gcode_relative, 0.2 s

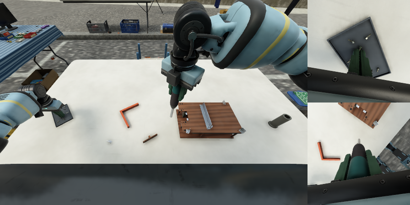R 422 -80 321, 3 -3 -100, -71 -71 0, 32. L 522 579 19, 0 -1 -100, 0 100 -1, 2. Base. Camera 156 0 610, 62 0 -78, 0 -100 0

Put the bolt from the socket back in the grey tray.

T1 G91 G1 X0.0 Y0.0 Z0.0 A0.0 B0.0 C0.0 S0.4
T2 G91 G1 X0.0 Y0.0 Z-0.9 A0.0 B0.0 C0.0 S0.0
